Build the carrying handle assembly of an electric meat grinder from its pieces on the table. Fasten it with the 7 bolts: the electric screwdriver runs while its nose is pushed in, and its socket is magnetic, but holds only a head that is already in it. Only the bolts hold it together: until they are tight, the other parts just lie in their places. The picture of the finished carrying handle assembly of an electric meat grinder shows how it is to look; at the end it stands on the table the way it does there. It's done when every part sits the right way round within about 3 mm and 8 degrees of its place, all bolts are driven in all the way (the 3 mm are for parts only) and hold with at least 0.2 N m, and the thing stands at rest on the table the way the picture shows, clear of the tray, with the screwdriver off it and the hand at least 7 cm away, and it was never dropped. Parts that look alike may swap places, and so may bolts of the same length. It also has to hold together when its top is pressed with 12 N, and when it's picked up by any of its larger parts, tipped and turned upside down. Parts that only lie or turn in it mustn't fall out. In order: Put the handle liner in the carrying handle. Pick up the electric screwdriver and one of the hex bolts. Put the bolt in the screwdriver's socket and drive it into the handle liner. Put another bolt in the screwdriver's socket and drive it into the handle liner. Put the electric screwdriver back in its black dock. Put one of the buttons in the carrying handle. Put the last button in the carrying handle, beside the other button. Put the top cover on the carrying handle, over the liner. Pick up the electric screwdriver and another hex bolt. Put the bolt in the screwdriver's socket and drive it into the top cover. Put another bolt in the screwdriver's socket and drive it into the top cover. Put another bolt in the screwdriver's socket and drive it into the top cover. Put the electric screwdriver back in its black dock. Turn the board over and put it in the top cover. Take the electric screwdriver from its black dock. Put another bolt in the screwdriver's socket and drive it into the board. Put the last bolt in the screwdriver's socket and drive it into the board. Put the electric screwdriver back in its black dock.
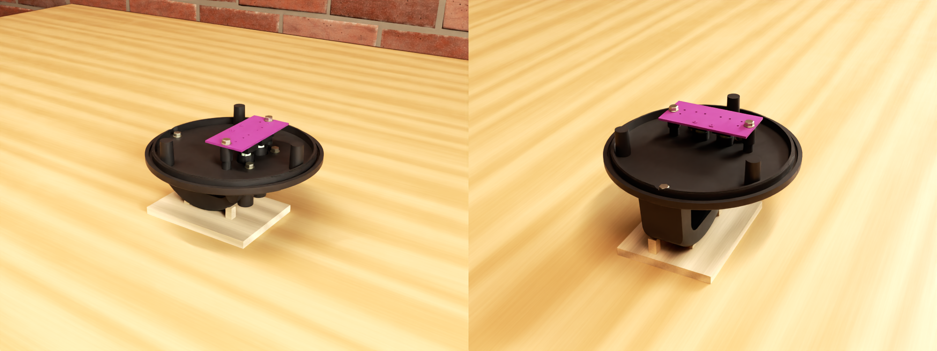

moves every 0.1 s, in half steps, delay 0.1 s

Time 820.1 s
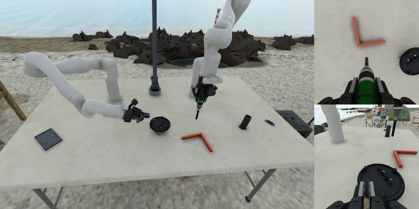C539 R487653415587538532536497407008e359577421 L565622414496600504401497488030e600515477

R400472490 L603488512500464500500
R400474490 L606490511502464498500
R402474490 L605492513502464500500
R410476492500498500500e473476548 L605492513500464500500
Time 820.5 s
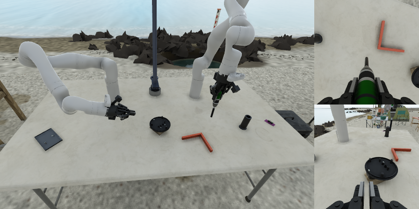C539 R464646413587538532536497407008e346569438 L590620417495600503409497458030e604513489

R426482495 L606492511500466500500
R444486497 L604492510502466500500
R464492496 L604492510502464500500
R480496497 L604492510500464500500
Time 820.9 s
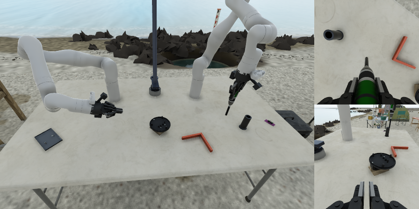C539 R450642412587538532536497407008e343566444 L610619420494600502421497439030e607512492

L604490510500464500500
L600492510502466500500
L592500510502468500500
L578514509500472500500
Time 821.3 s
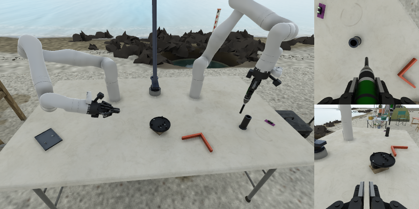C539 R447642412586538533537497407008e342566444 L635617423493600501443497418030e614515492

L562526506500478498500
L542540505500486498500
L522556503
L508566502500498500500
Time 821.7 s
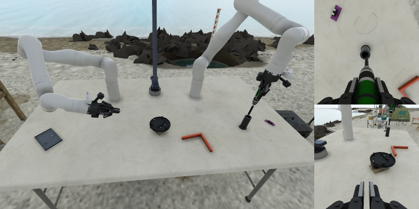C539 R448642412586538533537497407008e342566444 L647624424493600500455497411030e620517489

L502570500
L500564500
L498558500
L498548500
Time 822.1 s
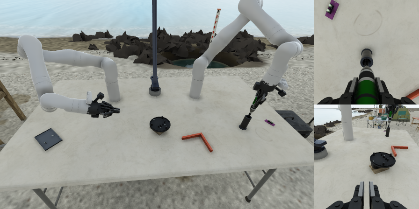C539 R448642412586538533537497407008e342566444 L647638425493600500456497410030e624520486

L500538500
L500528498
L500522500
L500516500
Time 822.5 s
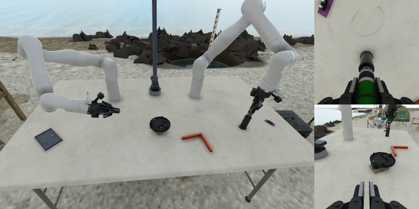C539 R448642412586538533537497407008e342566444 L647648424493600500455497411030e627522483

L500510500
L500506500
L500504500
hold
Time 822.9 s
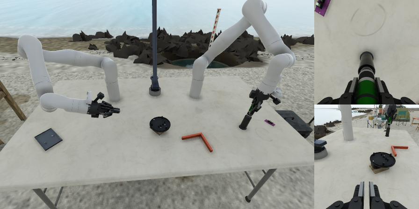C539 R448642412586538533537497407008e342566444 L647650424493600500455497411030e628523482

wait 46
L500504500500500500522
hold
hold
hold
hold
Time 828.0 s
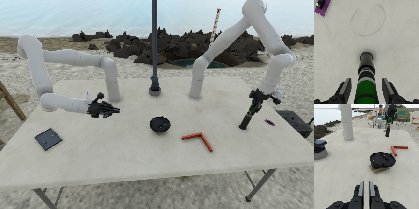C539 R448642412586538533537497407008e342566444 L647650424493600500455497411052e628523482

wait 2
L500500502
L500492502
L500480500
L500464500
L502452500
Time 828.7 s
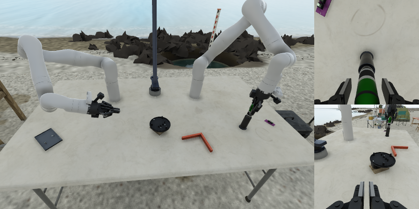C539 R448642412586538533537497407008e342566444 L647647424493600500455497411052e626521484

L506440500500496500500
L510436503500490500500
L520434503500480500500
L530438506502470500500
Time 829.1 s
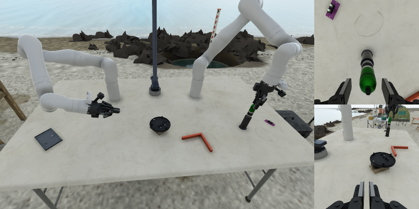C539 R448642412586538533537497407008e342566444 L648635425494600500459497409052e623519487

L542446509502458500500
L553458511502448498500
L565470516502442498500
L569480516502440500500
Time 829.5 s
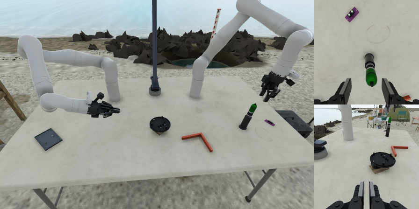C539 R448642412586538533537497407008e342566444 L657623427495600499487498401052e621518489

L573490517502436500500
L575496517502436500500
L575502517502436498500
L573510519502436498500
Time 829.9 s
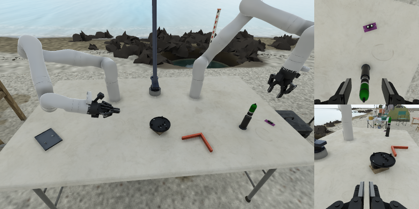C539 R448642412586538533537497407008e342566444 L674620431496600498540499408052e627521486

L563516514502438500500
L557526514502438500500
L546538509500440498474
L536550508500440498500
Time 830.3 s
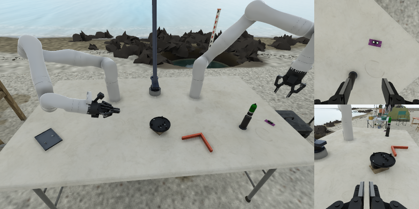C539 R448642412586538533537497407008e342566444 L687625434497600498577501437052e633525482

L528558506502440500500
L522566505502442500500
L518570503500442498500
L518572505500440498500
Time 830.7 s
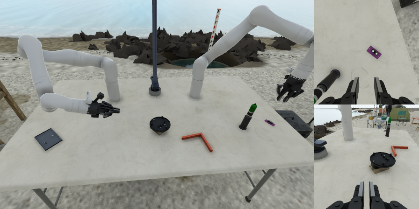C539 R448642412586538533537497407008e342566444 L692636435498600498596502472026e637529479

L516572505502440500500
L516572503502440500500
L516574503500444498500
L516572505500446498500
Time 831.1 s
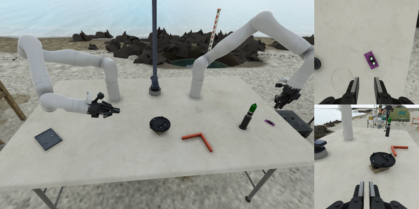C539 R448642412586538533537497407008e342566444 L696652436498600499599502517026e641534473

L512570505500454500500
L508566500500466500500
L506558502500476500500
L504546500500486500500
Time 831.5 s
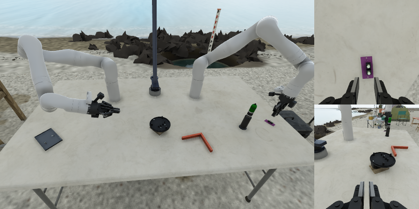C539 R448642412586538533537497407008e342566444 L699669436499600499586502551026e646542467

L504532500
L502520500
L500510500
hold
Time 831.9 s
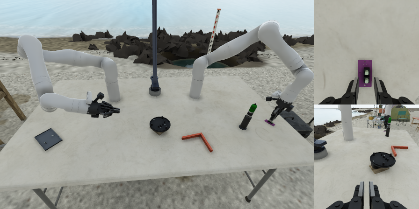C539 R448642412586538533537497407008e342566444 L699675436499600499584502555026e648545466

hold
hold
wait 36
L500502500
L500506498
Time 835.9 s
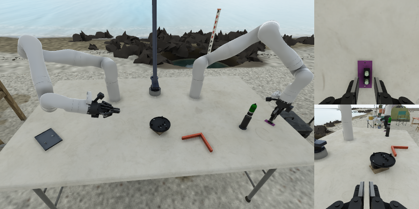C539 R448642412586538533537497407008e342566444 L699675436499600499584502554026e648545466

L500512498
L500520498500502498500
L500522498
L498518500
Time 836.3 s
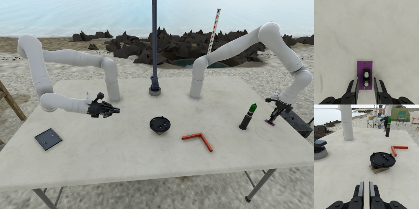C539 R448642412586538533537497407008e342566444 L699678436500600499584501554026e649547464

L500510500
hold
hold
L500500500500500500474
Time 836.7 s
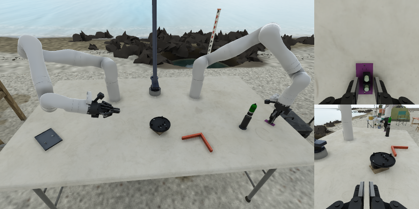C539 R448642412586538533537497407008e342566444 L699680436500600499584501554026e649547464

hold
hold
hold
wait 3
L500500500
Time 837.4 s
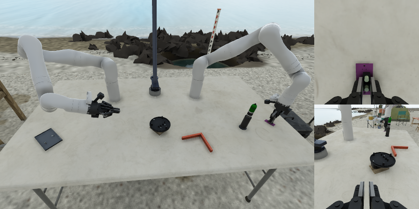C539 R448642412586538533537497407008e342566444 L699680436500600499584501554012e649547464

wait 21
L500496500
L500490500
L500478500
L498466500500502502500
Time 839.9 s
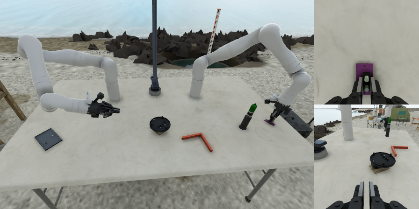C539 R448642412586538533537497407008e342566444 L699679436500600499584501554012e648546465

L490448497502508506500
L482434497503514510500
L470426494503522514500
L462420494503528518500
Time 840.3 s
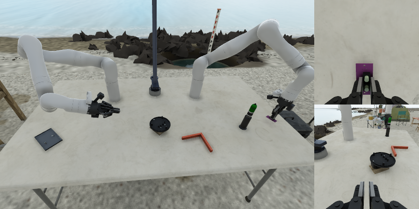C539 R448642412586538533537497407008e342566444 L697669436496600500587503549012e646543467

L456418493503532522500
L452418493502534526500
L450422491500534528500
L449422489500534528500
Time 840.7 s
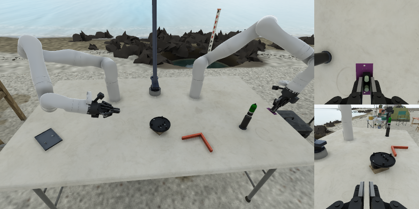C539 R448642412586538533537497407008e342566444 L688651434482598503595516528012e645539470

L447422489498536530500
L443424488496536530500
L439432488496536532500
R502498500500502500540 L431442484494536534500
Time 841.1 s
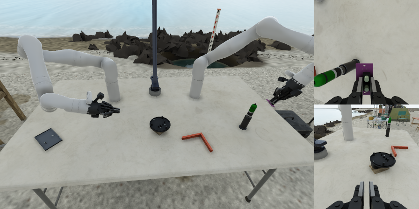C539 R448642412586538533537497407008e342566444 L676634432465593508594535503012e646541470

R508498499506504500540 L419458483492536536500
R520498497512506501540 L411470482490534535500
R541498493522512501540 L405482480488534535500
R561498492532518502525 L401492480486532535500
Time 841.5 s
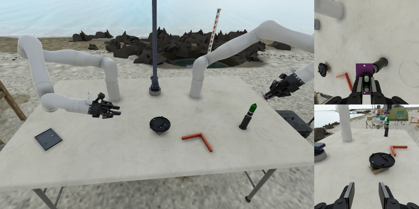C539 R451642411587536532533503406057e344566442 L657623428445582515578557473012e648544467

R581496489542524503500 L397498478484530535500
R595496488552526503500 L395498477484528537500
R603496484556528501500 L395498477482528537500
R605496485558528502500 L395498479480526537500
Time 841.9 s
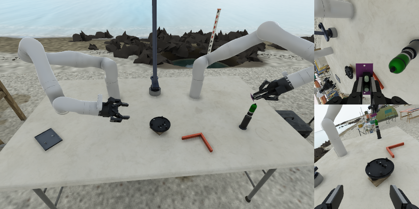C539 R466642409591530529519531407076e350567434 L638621424431570520556568453012e647545465

R607496485560528500500 L395498479478524537500
R607496485562526500500 L395500479478522539500e499516478
R605498485562524498500 L395500479478520539500
R603496482562524498500 L397498480478518539500
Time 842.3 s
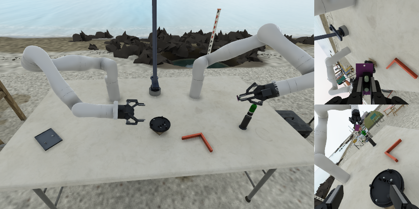C539 R488643406596519522503569428076e360573421 L616621420419553524526570434012e647548461

R605494483562522498500 L397500480476516539500
R607492483562520496500 L399504478474514538500
R605496483563518494500 L401514478474512538500
R601498482561516494500e561566454 L405524478473510540500
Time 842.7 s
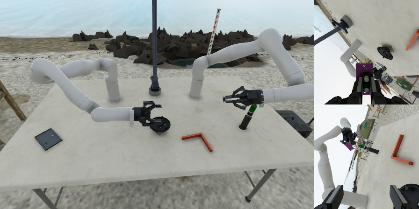C539 R511643404599509514496594467076e373583410 L594621415410534528498560420012e648554455

R597496486551512493500 L409536480473506540500
R589496490540510495500 L413544481473504540500
R577498493528508496500 L415552481474504538500
R566500498518504497500 L423552483476502535500
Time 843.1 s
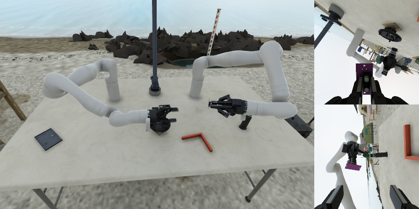C539 R533643403600501508499600508076e389598399 L572629411405510530475536410012e652575444

R552500501 L435546486480500529500
R538498502502502500500 L449538489483500523500
R524498501 L464526492489500517500
R514500499 L480516495493498510500
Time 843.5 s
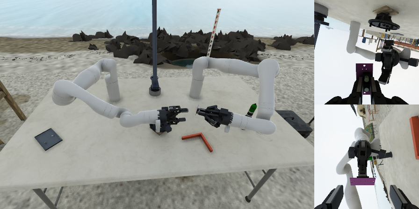C539 R544643404600500507499599514076e396602397 L559637408405494531469516406012e651591437

L492508496
hold
L500500500
hold
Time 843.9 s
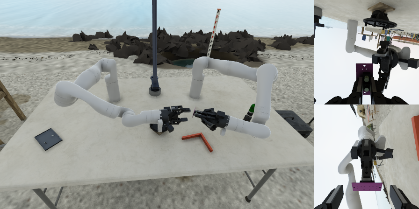C539 R545643404600500506499599514076e396602397 L557639407405492530469513406012e652593436

hold
hold
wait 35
R504500500
R508500502
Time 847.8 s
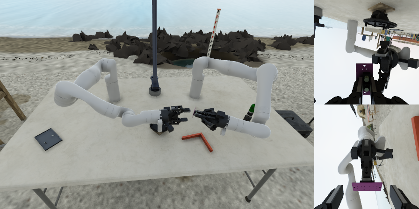C539 R545643403600500506499599514076e396602397 L557639407405493530469514406012e652593437

R516500505
R522502503
R526502504
R524500503
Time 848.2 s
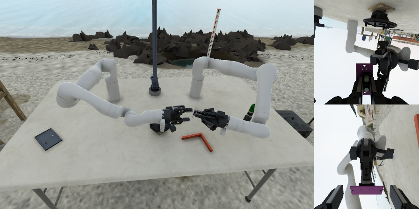C539 R550643404600500506499599514076e400604396 L557639407405493530469514406012e652593437

R520498501
R512500499500502500500
R508500500
hold
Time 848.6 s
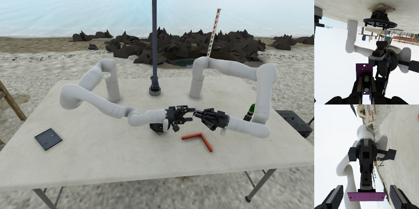C539 R553643405600500506500599514076e402605396 L557639407405493530469514406012e652593437

hold
R498500500500500500460
R498500500500500500460
R500500500500500500460
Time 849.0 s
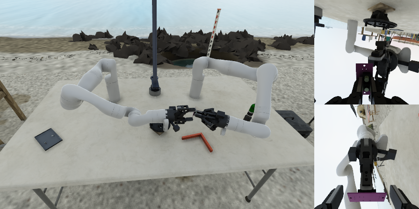C539 R553643405600500506500599514062e402606396 L557639407405493530469514406012e652593437

R500500500500500500490
R500500500500500498490
R500500500500500498490
hold
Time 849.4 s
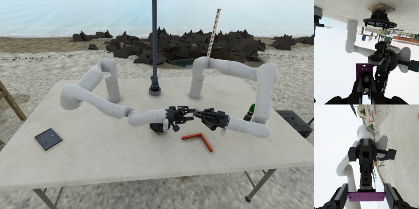C539 R553643405600499506500599514061e402606396 L557639407405493530469514406012e652593437

hold
hold
hold
L500500500500502502500
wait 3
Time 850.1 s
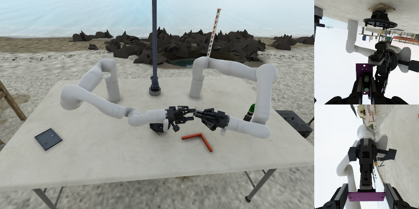C539 R553643405600499506500599514061e402606396 L557639407405492531469514406012e651593436

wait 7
L500500500500500500514
L500500500500500500508
hold
hold
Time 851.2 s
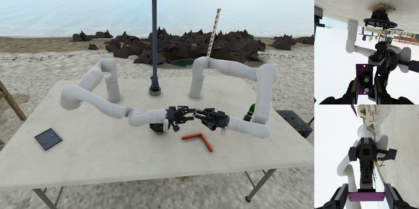C539 R553643405600499506500599514061e402606396 L557639407405492531469514406026e651593436

hold
hold
L500500500500500500504
hold
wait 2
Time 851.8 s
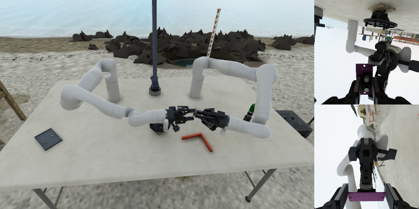C539 R553643405600499506500599514061e402606396 L557639407405492531469514406020e651593436

hold
L506500498
L514500495
L527502492
L539502490498500496533
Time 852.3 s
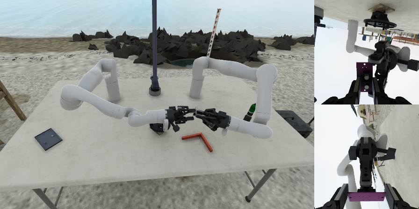C539 R553643405600499506500599514061e402606396 L560639406405493531469514406020e652594437

R498500500 L557500494493500488500
R492500500498498504500 L570494498487500479500
R486502501495496510500 L584490507482500469500
R480504501495494516500 L589488516479502459500
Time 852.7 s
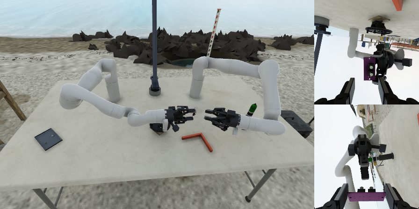C539 R551643405600502507497599513061e402602396 L575638406405509530471510405053e655584442

R478508503493490522500 L597482520473502450500e489372555
R476510502492488526500 L597480524471504446500
R476510504490486529500 L601478526471506444500
R474512504488486531500 L600480530472506442500
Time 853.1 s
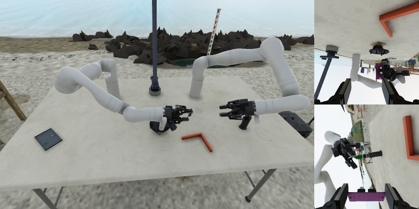C539 R546645405598517513482598507061e404585399 L594635410415545527472503404053e653563452

R474512504488484533500 L602480528472506442500
R476512506490482535500 L602480528472508442500
R474512504488480539500e592388566 L602480528474510442500
R472512504487478541500 L605478525476510440500
